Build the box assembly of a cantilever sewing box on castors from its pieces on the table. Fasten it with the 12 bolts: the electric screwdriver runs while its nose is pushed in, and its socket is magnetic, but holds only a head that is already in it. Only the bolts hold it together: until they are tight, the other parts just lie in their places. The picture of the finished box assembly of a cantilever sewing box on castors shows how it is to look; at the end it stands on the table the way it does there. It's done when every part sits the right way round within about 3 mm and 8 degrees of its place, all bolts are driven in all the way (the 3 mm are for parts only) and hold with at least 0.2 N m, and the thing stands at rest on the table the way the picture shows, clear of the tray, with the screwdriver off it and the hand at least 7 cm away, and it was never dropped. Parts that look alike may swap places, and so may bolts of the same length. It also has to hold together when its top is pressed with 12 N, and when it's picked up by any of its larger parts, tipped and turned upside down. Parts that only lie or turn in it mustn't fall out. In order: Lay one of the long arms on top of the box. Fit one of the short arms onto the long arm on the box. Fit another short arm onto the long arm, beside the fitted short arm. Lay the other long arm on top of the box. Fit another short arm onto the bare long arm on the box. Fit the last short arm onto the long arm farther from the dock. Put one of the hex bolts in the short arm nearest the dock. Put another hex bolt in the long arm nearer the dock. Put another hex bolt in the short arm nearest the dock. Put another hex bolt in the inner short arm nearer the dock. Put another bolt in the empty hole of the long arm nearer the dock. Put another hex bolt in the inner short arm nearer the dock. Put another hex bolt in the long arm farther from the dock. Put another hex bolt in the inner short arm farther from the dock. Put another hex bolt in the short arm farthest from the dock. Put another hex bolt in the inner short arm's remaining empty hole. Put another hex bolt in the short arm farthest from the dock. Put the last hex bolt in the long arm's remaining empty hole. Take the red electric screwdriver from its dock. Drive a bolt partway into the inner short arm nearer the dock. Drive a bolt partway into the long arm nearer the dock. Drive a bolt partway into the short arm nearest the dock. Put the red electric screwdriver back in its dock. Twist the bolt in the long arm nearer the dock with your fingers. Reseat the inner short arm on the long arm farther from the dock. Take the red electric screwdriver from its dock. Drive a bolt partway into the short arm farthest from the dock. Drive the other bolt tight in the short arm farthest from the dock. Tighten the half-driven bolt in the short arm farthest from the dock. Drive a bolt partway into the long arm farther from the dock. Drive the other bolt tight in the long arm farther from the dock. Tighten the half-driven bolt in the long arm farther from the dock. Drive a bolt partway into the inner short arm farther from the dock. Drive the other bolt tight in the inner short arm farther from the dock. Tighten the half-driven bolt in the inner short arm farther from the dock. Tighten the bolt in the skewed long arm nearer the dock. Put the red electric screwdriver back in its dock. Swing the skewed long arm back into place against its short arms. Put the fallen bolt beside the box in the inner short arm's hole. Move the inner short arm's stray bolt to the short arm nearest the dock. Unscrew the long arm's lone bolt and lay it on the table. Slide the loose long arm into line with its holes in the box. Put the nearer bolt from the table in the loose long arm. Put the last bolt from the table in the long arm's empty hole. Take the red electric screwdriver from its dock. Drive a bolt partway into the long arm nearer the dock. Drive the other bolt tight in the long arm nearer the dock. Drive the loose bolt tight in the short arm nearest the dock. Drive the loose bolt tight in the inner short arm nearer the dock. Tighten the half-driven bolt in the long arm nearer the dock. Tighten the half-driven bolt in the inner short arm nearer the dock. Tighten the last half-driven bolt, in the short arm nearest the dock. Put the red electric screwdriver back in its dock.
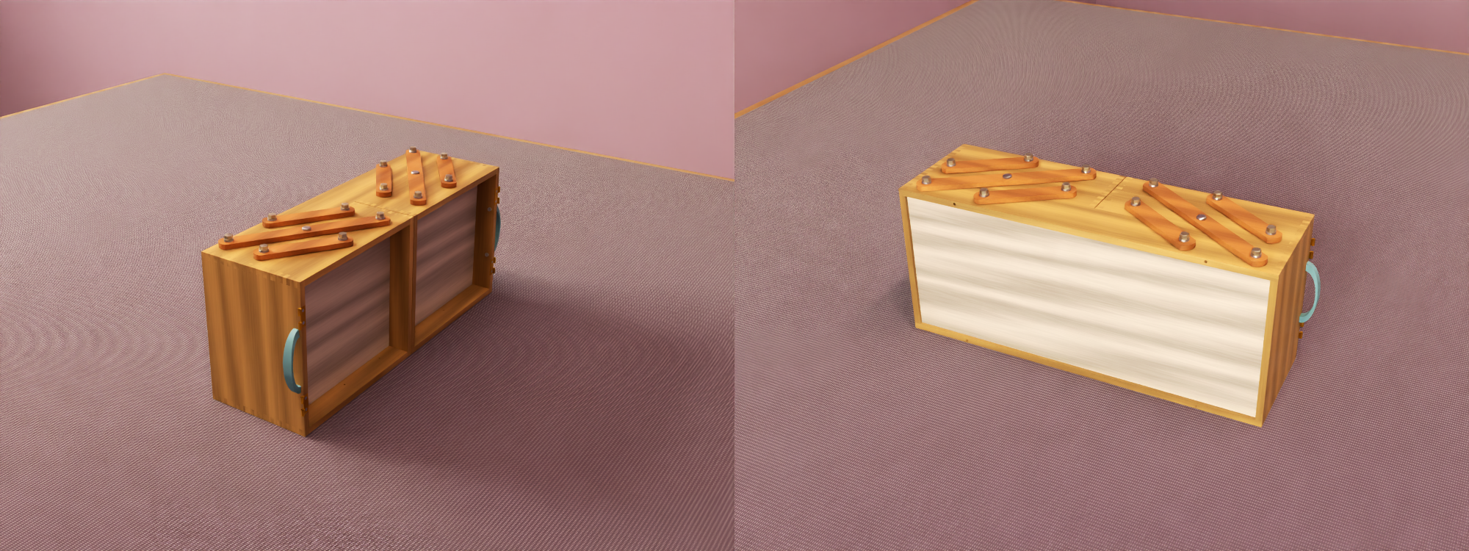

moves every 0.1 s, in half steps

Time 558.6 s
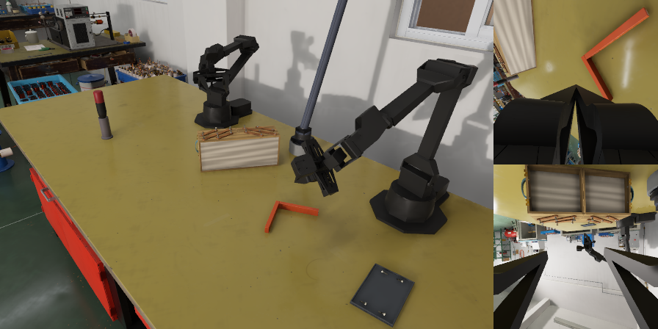C530 R476614574536536414592505540066 L538637451455581538535555424000

L543510364505432460500
L545512365505432460500
L545512365502430461500
L543510364501426463500
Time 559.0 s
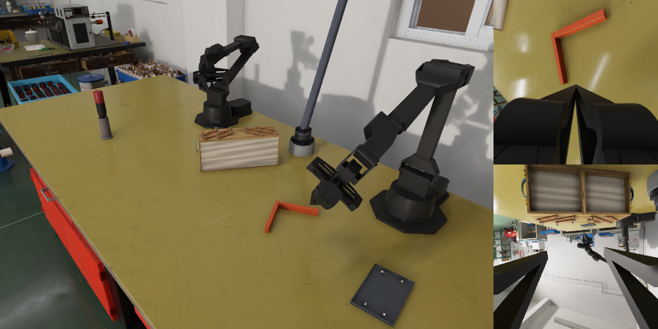C530 R476614574536536414592505540066 L545640433462589527569546444000

L541510365498424464500
L540510362496422465500
L541510363495422467500
L544510362492422468500
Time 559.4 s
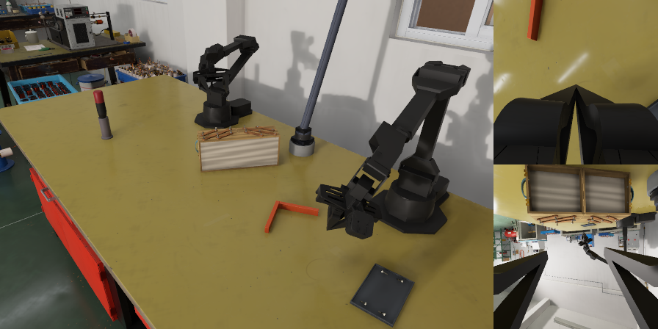C530 R476614574536536414592505540066 L553644413474596514594528481000

L546512363490420469500
L546514367489420471500
L544514371486420472500
L541514378486426476500
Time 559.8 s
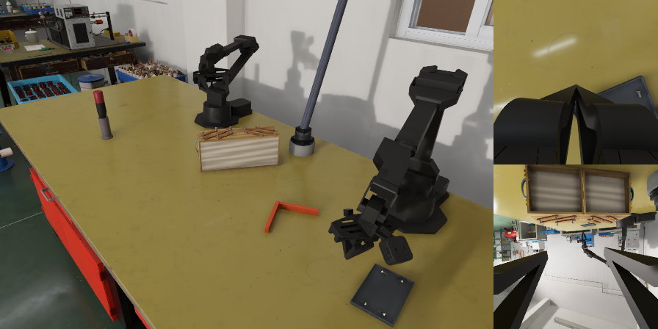C530 R476614574536536414592505540066 L561649391491600501595508530000

L537516392486436478500
L531520411488448484500
L525524434490462489500
L514522454492476494500
